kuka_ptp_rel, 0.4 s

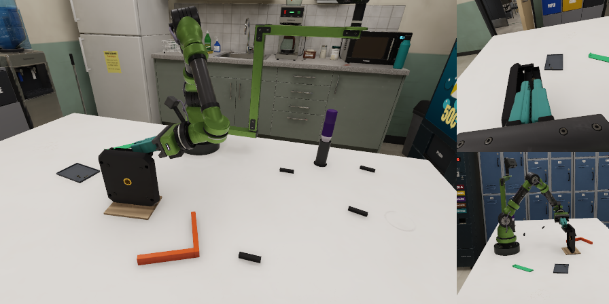R joints -11 33 20 110 -107 117 -71, 378 -19 170, 11 -94 -33, -99 -11 0, 6. Camera 877 353 468, -86 -22 -47, -26 96 3

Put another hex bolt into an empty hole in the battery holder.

PTP_REL {A1 -1.04, A2 0.73, A3 -0.81, A4 -0.31, A5 -0.90, A6 1.20, A7 -0.26}
GRIP(5.1)
